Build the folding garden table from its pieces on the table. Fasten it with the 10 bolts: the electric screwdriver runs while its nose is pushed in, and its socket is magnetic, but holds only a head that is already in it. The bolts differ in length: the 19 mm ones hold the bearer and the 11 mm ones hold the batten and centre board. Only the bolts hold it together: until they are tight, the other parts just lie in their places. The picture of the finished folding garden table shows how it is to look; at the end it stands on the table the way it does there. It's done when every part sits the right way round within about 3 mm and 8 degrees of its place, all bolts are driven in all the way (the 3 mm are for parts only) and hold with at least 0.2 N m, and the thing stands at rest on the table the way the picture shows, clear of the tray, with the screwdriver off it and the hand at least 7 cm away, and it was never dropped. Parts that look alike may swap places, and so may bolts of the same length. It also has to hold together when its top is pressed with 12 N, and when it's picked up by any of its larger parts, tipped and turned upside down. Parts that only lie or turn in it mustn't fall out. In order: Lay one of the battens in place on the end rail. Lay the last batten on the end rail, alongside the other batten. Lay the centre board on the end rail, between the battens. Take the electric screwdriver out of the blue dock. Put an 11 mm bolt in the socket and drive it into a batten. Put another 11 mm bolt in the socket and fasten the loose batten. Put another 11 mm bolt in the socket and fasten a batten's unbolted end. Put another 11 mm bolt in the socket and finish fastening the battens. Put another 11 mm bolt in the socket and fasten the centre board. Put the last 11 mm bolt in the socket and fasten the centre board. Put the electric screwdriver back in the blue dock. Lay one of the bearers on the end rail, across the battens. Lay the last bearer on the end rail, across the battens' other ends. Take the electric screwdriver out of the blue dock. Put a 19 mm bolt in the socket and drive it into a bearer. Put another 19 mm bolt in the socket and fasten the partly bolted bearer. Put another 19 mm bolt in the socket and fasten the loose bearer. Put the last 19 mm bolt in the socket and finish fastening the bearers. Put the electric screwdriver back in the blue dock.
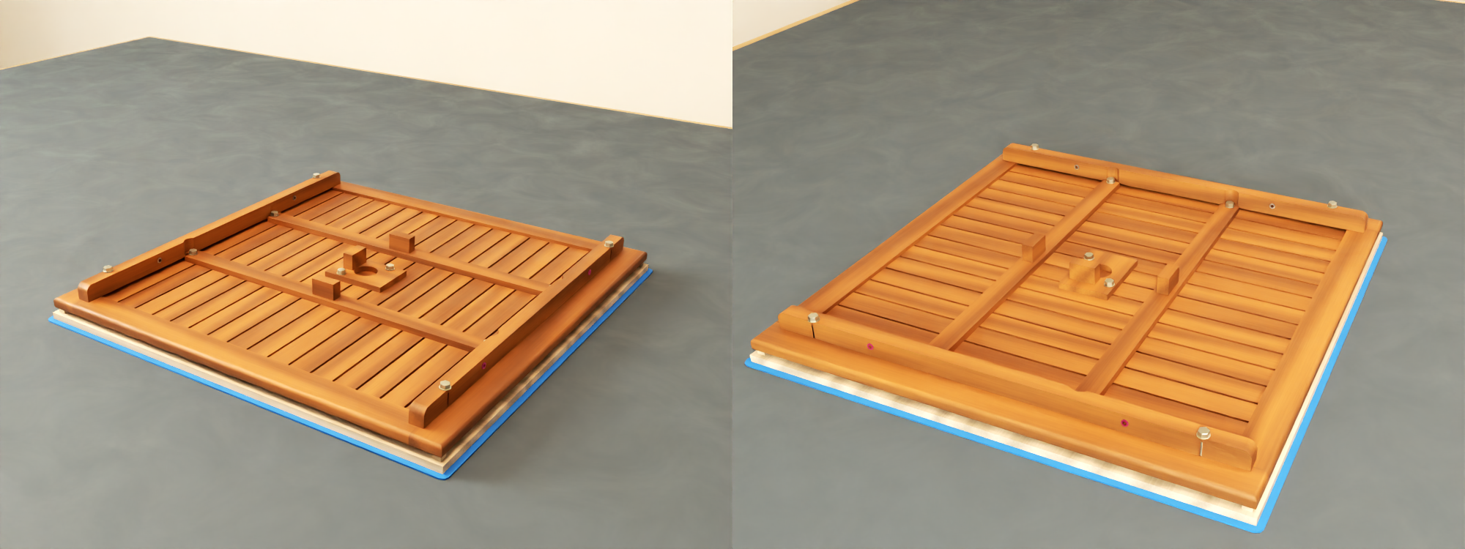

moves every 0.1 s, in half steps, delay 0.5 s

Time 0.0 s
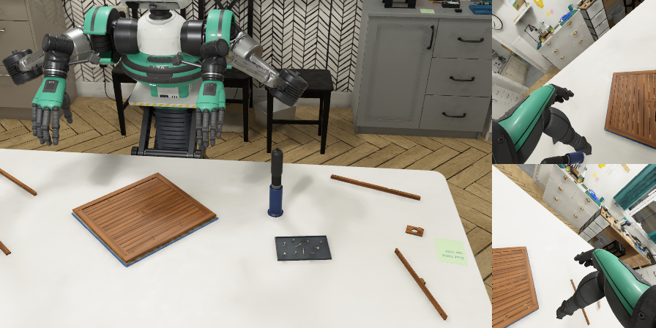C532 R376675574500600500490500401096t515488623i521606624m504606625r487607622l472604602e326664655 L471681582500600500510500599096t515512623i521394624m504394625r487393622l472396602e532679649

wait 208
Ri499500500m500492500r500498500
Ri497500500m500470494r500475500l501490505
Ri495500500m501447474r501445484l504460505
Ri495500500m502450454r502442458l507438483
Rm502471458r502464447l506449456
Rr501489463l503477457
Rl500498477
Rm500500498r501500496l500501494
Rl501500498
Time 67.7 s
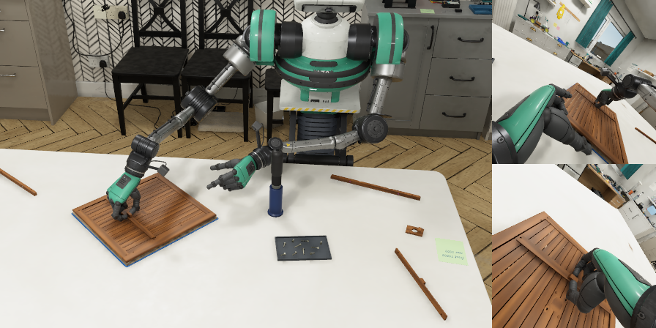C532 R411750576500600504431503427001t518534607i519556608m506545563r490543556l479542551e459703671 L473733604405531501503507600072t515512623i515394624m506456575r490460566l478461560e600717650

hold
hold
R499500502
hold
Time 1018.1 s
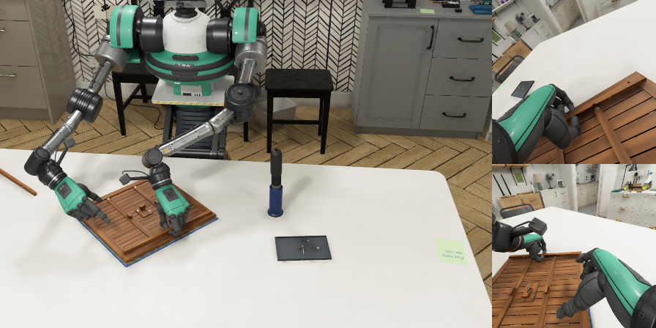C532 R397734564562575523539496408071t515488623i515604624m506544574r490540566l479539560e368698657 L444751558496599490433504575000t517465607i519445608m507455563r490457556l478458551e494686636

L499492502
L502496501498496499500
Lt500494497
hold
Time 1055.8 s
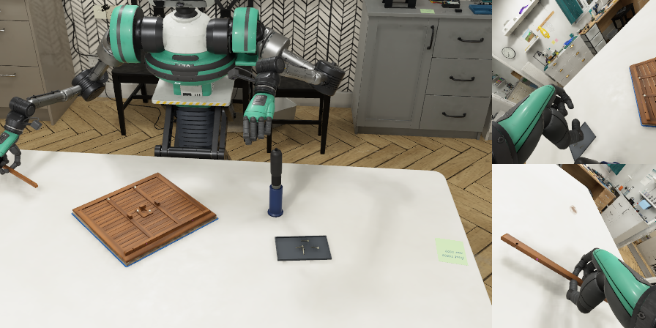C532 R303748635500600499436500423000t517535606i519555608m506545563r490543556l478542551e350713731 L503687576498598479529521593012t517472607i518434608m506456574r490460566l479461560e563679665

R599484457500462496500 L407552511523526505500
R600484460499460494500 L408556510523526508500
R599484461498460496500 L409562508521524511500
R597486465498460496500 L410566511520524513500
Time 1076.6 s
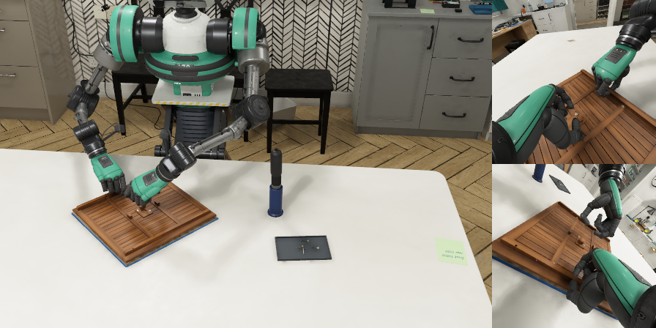C532 R399751607509600498563493422000t517534606i519555608m506545563r490543556l478542551e352717704 L422738585484590541591497542012t517472607i518434608m506456574r490460566l479461560e502697641

hold
hold
R499500502
hold
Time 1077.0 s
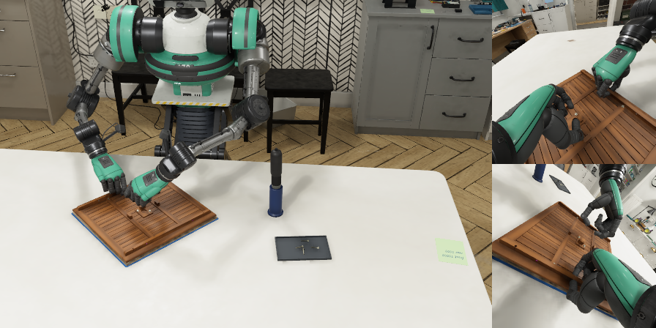C532 R399751607509600498563493422000t517534606i519555608m506545563r490543556l478542551e352717704 L422738585484590541591497542012t517472607i518434608m506456574r490460566l479461560e502697641

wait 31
Rt500503498i501496498
R499498502t500501500i500499500
R499496502t500499500i500501500
Rt500498500i500502500
R500496500t500497500i500502499
R500494500t500497500i499502500
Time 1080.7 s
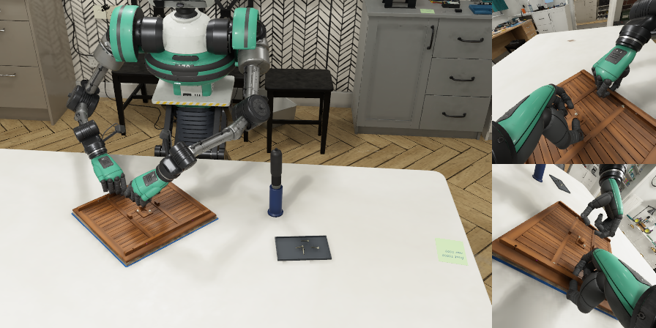C532 R399751607508600498563493422000t517535606i519555608m506545563r490543556l478542551e352717704 L422738585484590541591497542012t517472607i518434608m506456574r490460566l479461560e502697641

R502490501t500493501i499508500m500499503r500498502l500499502
R503480499t500496500i499508500m500499507r500499504l500499503
R503470499t500498500m500498507r500498507l501498506
R501460498m500500506r500500504l500499504
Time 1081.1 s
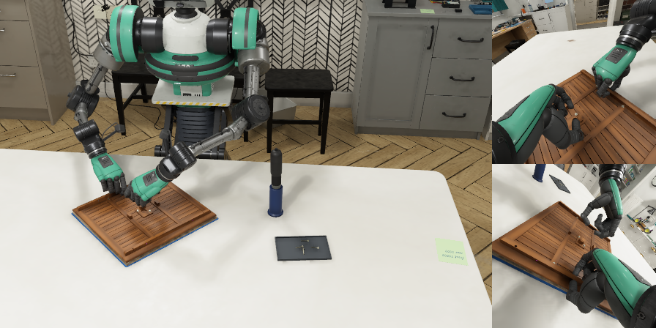C532 R399751608508600498563493422002t517534606i519557608m506545563r490543556l478542551e351717704 L422738585484590541591497542012t517472607i518434608m506456574r490460566l479461560e502697641

R500460500t500501500m500500504r500500502l500500503
R500466500m500501503r500500502l500500502
R500480500
R500490500m500500501r500500502
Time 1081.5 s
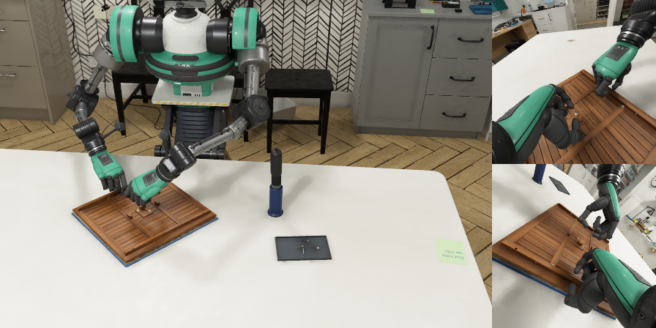C532 R399748607509600497563493422012t517527607i518565608m506543568r490542559l478541553e351716704 L422738585484590541591497542012t517472607i518434608m506456574r490460566l479461560e502697641

Rr500500502l500500501
hold
Rr500499501l500499501
Rr500499501l501499501
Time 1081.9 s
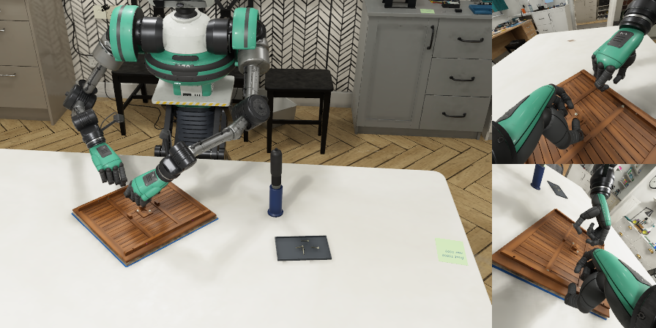C532 R399741607509600498562493422012t517528607i517566608m506543573r490541563l478540558e350715702 L422738585484590541591497542012t517472607i518434608m506456574r490460566l479461560e502697641

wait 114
R498494499500502500500 L503496499499500502500
R492486497498506499500 L509490497495496504500
R484470495496514500500 L520482491488492507500
R474450493493524500500 L533472486482486512500
R466434490491530499500e497498508 L542462482475482517500e575522525
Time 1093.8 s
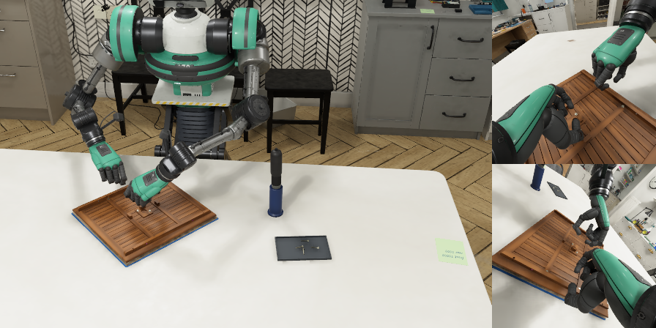C532 R399740607509600498563493422011t517528607i517566608m506543574r490540566l479539560e350715702 L422738585484590541591497542012t517472607i518434608m506456574r490460566l479461560e502697641

R461424487488534500500 L548456481474480519500
R459422486488534500500 L548456481474480519500
R460418484488534500500 L546458480474478519500
R458418484491534499500 L548460481472476518500
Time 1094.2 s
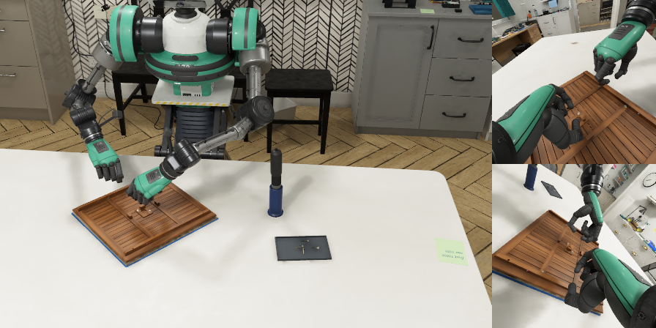C532 R397738607509600496559492420011t517528607i517566608m506543574r490540566l479539560e349715702 L424736584481591537590501544012t517472607i518434608m506456574r490460566l479461560e506698642

R456420483491534499500 L550460482473476516500
R451420480490532501500 L552462486474474514500
R448422478490528501500 L551464488474474514500
R441422476493526500500 L551464488474474514500
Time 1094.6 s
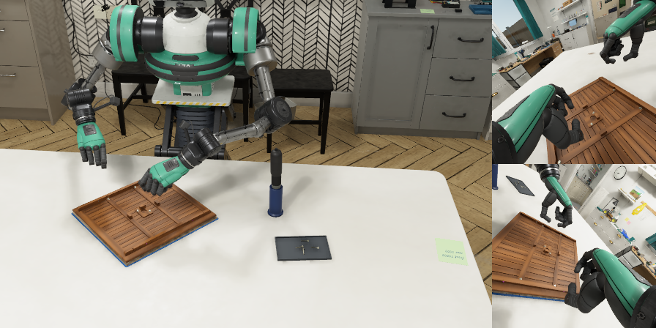C532 R389721603507599486537484408011t517528607i517566608m506543574r490540566l479539560e348714703 L434727579464592514581523554012t517472607i518434608m506456574r490460566l479461560e520703648

R440426475494522498500 L551464488474474511500
R436430473496516500500 L553464489475472510500
R435436472496512502500 L553466492474470507500
R441446474497508501500 L555468495475470505500
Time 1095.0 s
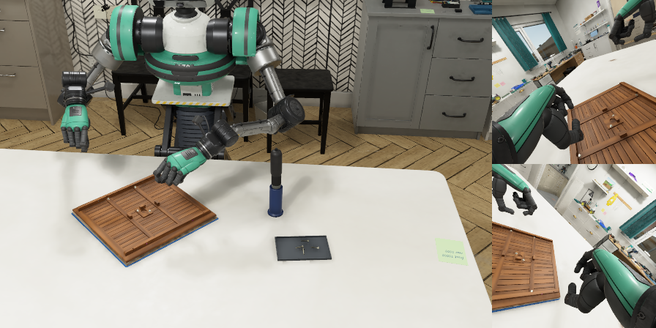C532 R381707600504598479517478404011t517528607i517566608m506543574r490540566l479539560e347712698 L442720575455589493569540561012t517472607i518434608m506456574r490460566l479461560e532706656

R455462481497506501500 L556470498475470503500
R474480488 L561470501476470501500
R489492495 L568468501478470500500
R497498498 L580462502483468496500
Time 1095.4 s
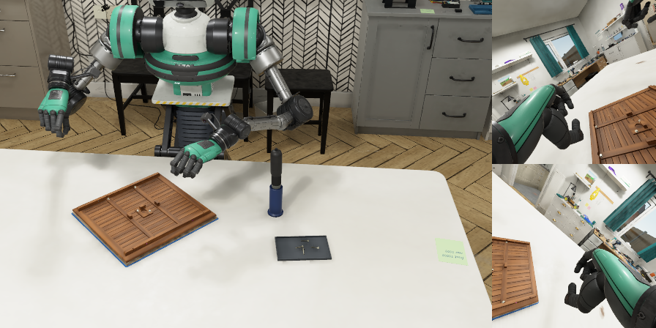C532 R367691594501596474502474404011t517528607i517566608m506543574r490540566l479539560e344707691 L454711572452580465551558563012t517472607i518434608m506456574r490460566l479461560e540709665

L587458502488468492500
L590456504499468490500
L592456505512472489500
L589458505524476489500
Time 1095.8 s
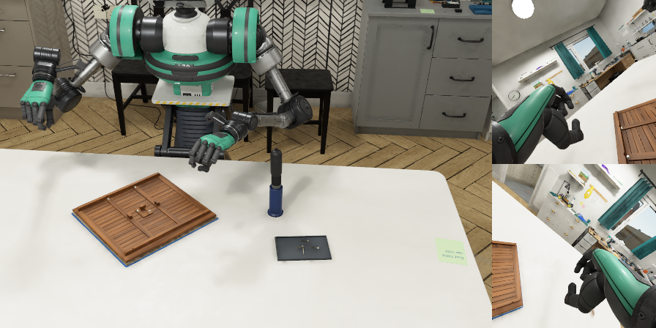C532 R359684590500596472498472404011t517528607i517566608m506543574r490540566l479539560e342702686 L466705571460572443537570561012t517472607i518434608m506456574r490460566l479461560e541715676

L582460506533482490500
L572464506537486491500
L563468505539490492500
L554472504539492494500
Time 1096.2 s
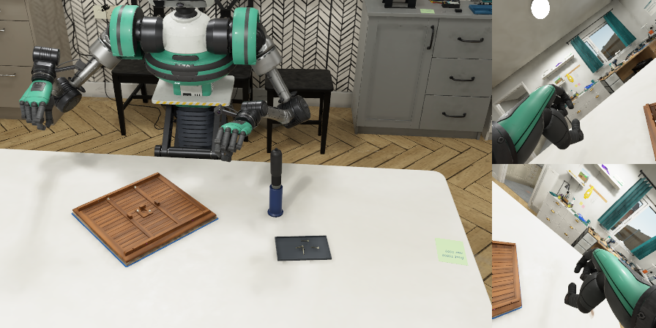C532 R359684590500596472498472404011t517528607i517566608m506543574r490540566l479539560e342702686 L484696571477570432527572565012t517472607i518434608m506456574r490460566l479461560e540718684

L550472504538492496500e515454448
L544476502532492495500
L535482501524494496500
L522490500516498498500
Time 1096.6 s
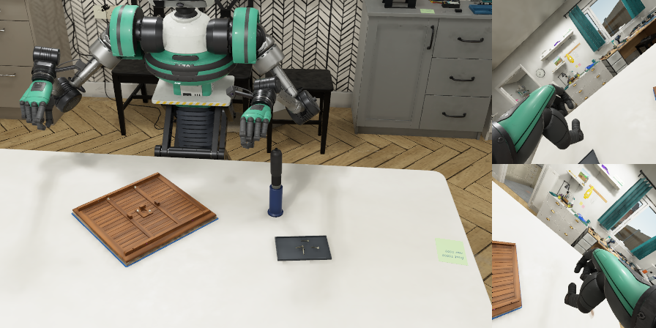C532 R359684590499596472498472404011t517528607i517566608m506543574r490540566l479539560e342702686 L500689573489584447522554581012t517472607i518434608m506456574r490460566l479461560e547711678

L509494501
hold
hold
hold
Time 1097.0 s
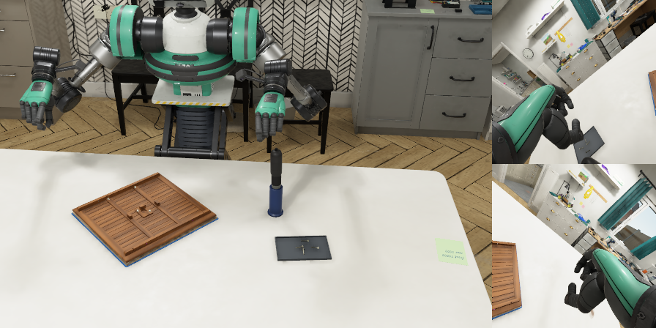C532 R359684590499596472498472404011t517528607i517566608m506543574r490540566l479539560e342702686 L510685574494595468519532593012t517472607i518434608m506456574r490460566l479461560e551702668

hold
hold
hold
hold
B500506500
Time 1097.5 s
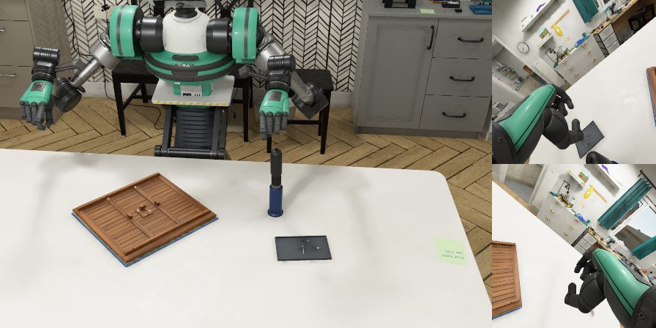C532 R359684590499596472498472404011t517528607i517566608m506543574r490540566l479539560e342702686 L512684574494596473519528594012t517472607i518434608m506456574r490460566l479461560e552699666

B500518500
B500531500
B501542500
B501551500
B501558499
B501560499
B501559500
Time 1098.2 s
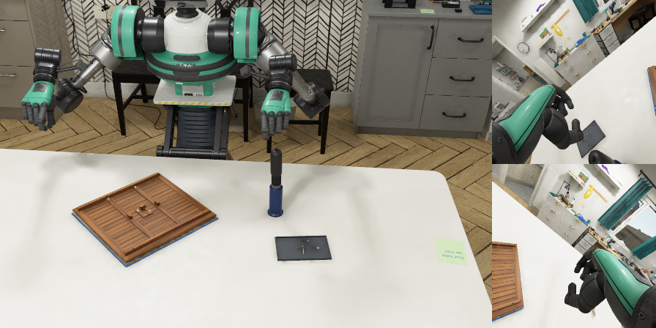C532 R361685590500596472498472404011t517528607i517566608m506543574r490540566l479539560e345702686 L515683574495596473519528594012t517472607i518434608m506456574r490460566l479461560e554699666

B501554500
B500548500
B500538500
B500526500
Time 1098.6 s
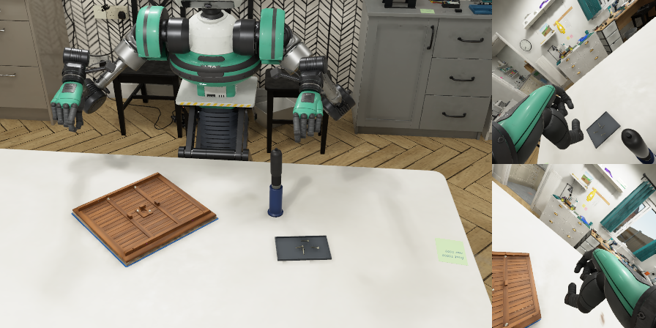C532 R384684587500596472498472404011t517528607i517566608m506543574r490540566l479539560e364702684 L537684572495596473519528594012t517472607i518434608m506456574r490460566l479461560e574699664

B501512500
hold
L493498500
hold
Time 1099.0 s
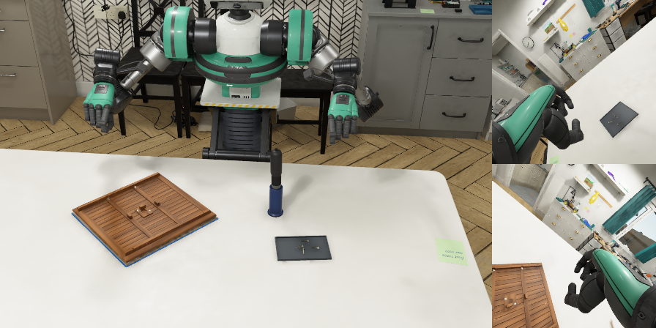C532 R405684585499596472498472404011t517528607i517566608m506543574r490540566l479539560e386702682 L558684569494596473519528594012t517472607i518434608m506456574r490460566l479461560e595699661

hold
L504500500500498500500
hold
hold
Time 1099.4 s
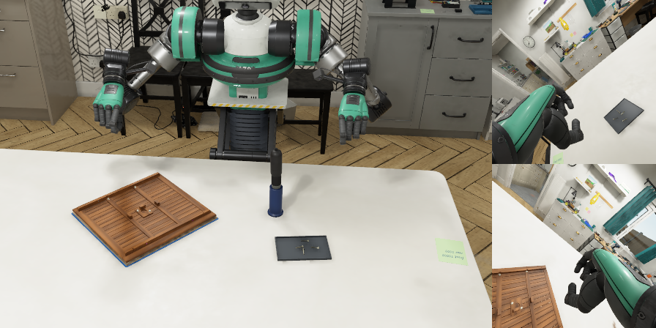C532 R409684585499596472498472404011t517528607i517566608m506543574r490540566l479539560e392702681 L562684569494596473519528594012t517472607i518434608m506456574r490460566l479461560e602699661

hold
hold
R502498501
hold
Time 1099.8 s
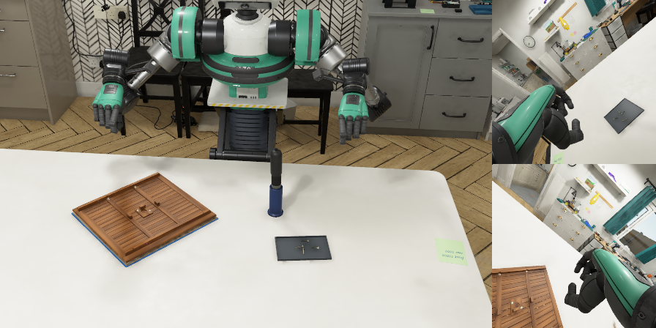C532 R410684585499596472498472404011t517528607i517566608m506543574r490540566l479539560e392702681 L563684569495596473518528594012t517472607i518434608m506456574r490460566l479461560e602699661

hold
hold
hold
R500500500
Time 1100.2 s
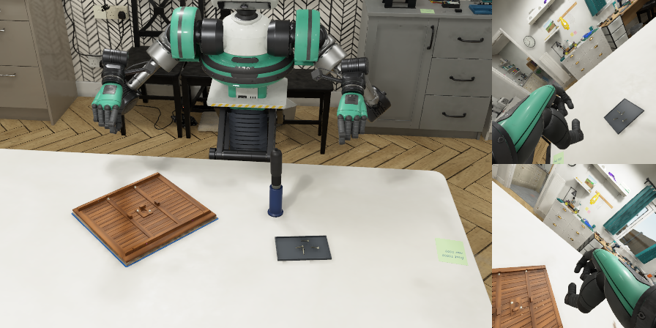C532 R409684585499596472498472404011t517528607i517566608m506543574r490540566l479539560e392702681 L562684569495596473518528594012t517472607i518434608m506456574r490460566l479461560e602699660

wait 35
R504506493501496503500
R508516484500492507500
R517532470500486514500
R525546457501480520500
R531556449503476525500
R533558445503474528500
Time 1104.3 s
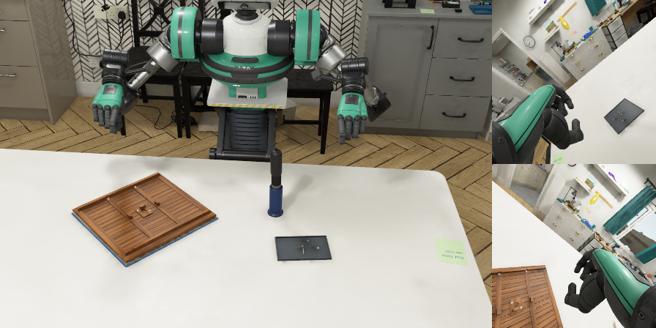C532 R409684585499596472498472404011t517528607i517566608m506543574r490540566l479539560e392702681 L562684569495596473518528594012t517472607i518434608m506456574r490460566l479461560e602699660

R536554452501472527500
R538548460500470526500
R539542473498470525500
R541536481496470524500
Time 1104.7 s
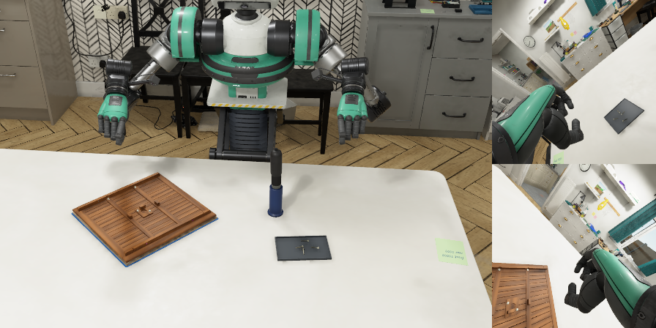C532 R412690579493596473509473404011t517528607i517566608m506543574r490540566l479539560e393702679 L562684569495596473518528594012t517472607i518434608m506456574r490460566l479461560e602699660

R540534486498470522500
R539532487498470522500
R540528493496468521500
R543524504496468521500
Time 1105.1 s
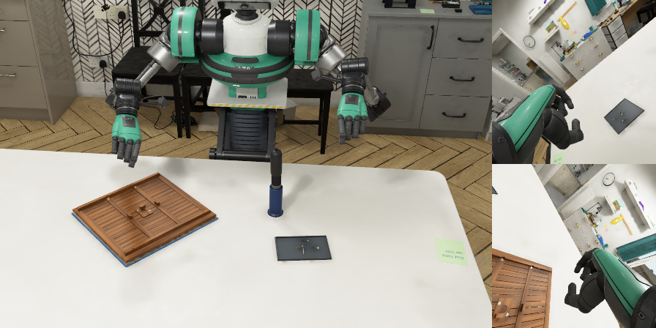C532 R419702569479594472535480408011t517528607i517566608m506543574r490540566l479539560e396701674 L562684569495596473518528594012t517472607i518434608m506456574r490460566l479461560e602699660

R545518515494468520500
R548514522491468521500
R550512525491468521500
R552510526492468519500
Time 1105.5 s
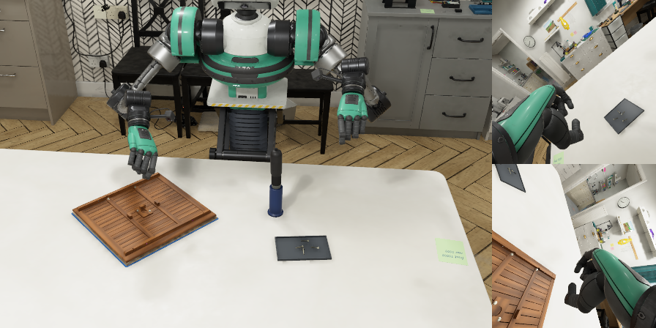C532 R427709565471589465556486418011t517528607i517566608m506543574r490540566l479539560e397702672 L562684569495596473518528594012t517472607i518434608m506456574r490460566l479461560e602699660

R556510531491468518500
R562510537489468517500
R571508546486470517500
R576506549485470516500
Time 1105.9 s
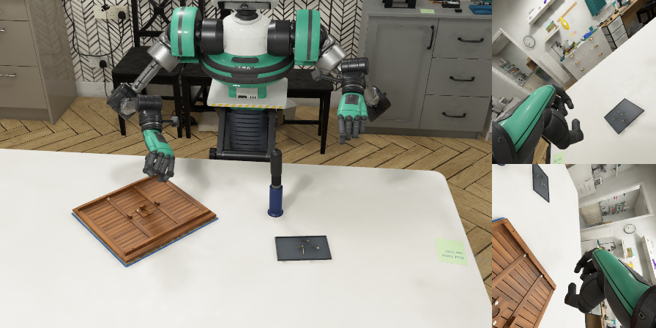C532 R436712568467582454574492434011t517528607i517566608m506543574r490540566l479539560e397702674 L562684569495596473518528594012t517472607i518434608m506456574r490460566l479461560e602699660

R577504550483470515500
R576506552483470515500
R581506552480474516500
R588508552479476515500
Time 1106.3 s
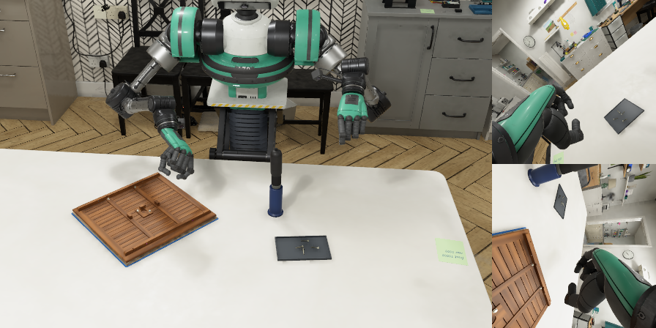C532 R448714574469574441588499452011t517528607i517566608m506543574r490540566l479539560e396703677 L562684569495596473518528594012t517472607i518434608m506456574r490460566l479461560e602699660

R593506551475480513500
R596504550476482511500
R597504549474482511500
R596506548474484511500
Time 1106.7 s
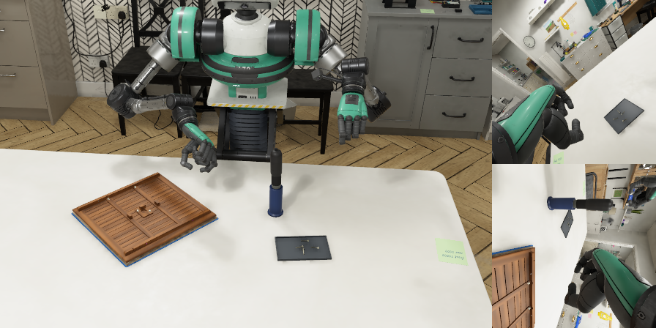C532 R464714584474563427595505471011t517528607i517566608m506543574r490540566l479539560e396705680 L562684569495596473518528594012t517472607i518434608m506456574r490460566l479461560e602699660

R596508548472486510500
R597506546470488509500
R598508547469490511500
R597508546469492511500
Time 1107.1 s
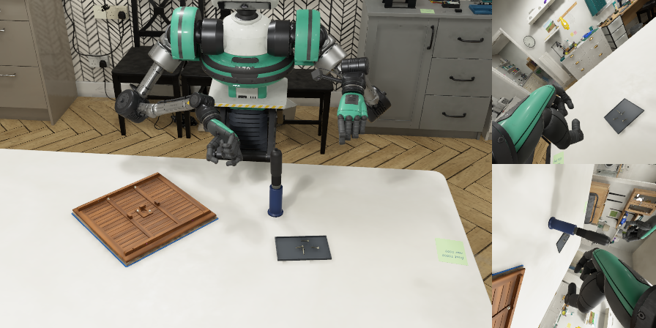C532 R483715593480548414598510483011t517528607i517566608m506543574r490540566l479539560e401711682 L562684569495596473518528594012t517472607i518434608m506456574r490460566l479461560e602699660

R594508539470494509500
R584508528473494509500
R561506506480494506500
R532504483488496504500
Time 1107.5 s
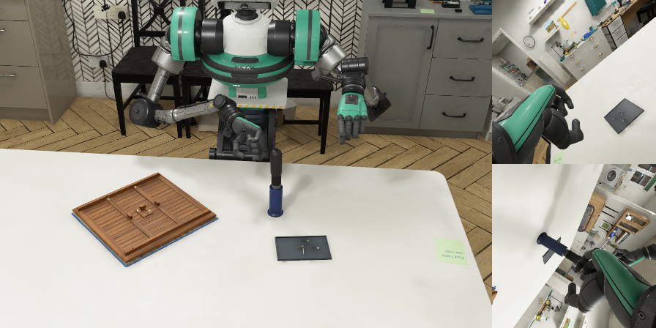C532 R502715602486528405598514489011t517528607i517566608m506543574r490540566l479539560e412719684 L562684569495596473518528594012t517472607i518434608m506456574r490460566l479461560e602699660

R511500469
R501500469
hold
R499500494
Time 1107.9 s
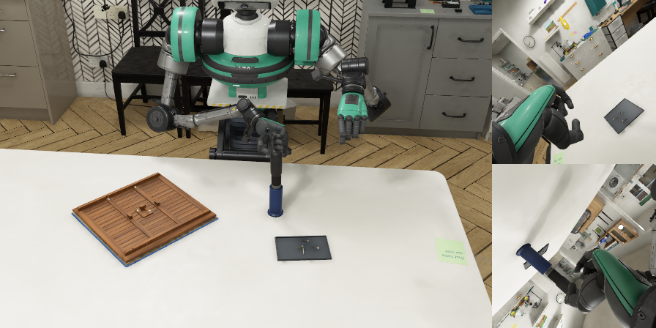C532 R521716609488508401598519490011t517528607i517566608m506543574r490540566l479539560e426725687 L563684569495596473518528594012t517472607i518434608m506456574r490460566l479461560e602699660

hold
hold
hold
hold
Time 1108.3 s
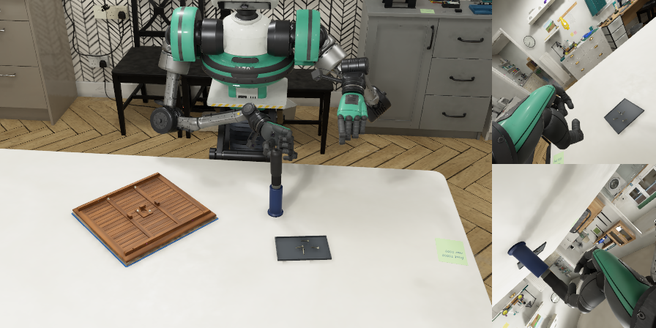C532 R523716604489504401598520490011t517528607i517566608m506543574r490540566l479539560e430725684 L562684569495596473518528594012t517472607i518434608m506456574r490460566l479461560e602699660

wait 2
Rt501497504i499504506m500500505r500500501
Rt501487514i499516515m499502520r500498512l500499504
Rt501475517i500530516m498522542r499508537l501500525
Rt499467511i503533508m498555544r497544553l497523545
Rt499473503i505521501m499553528r498561541l491557539
Rt497485499i504509499m500535507r499551516l492559517
Rt498494499m500517500r500526500l496541496
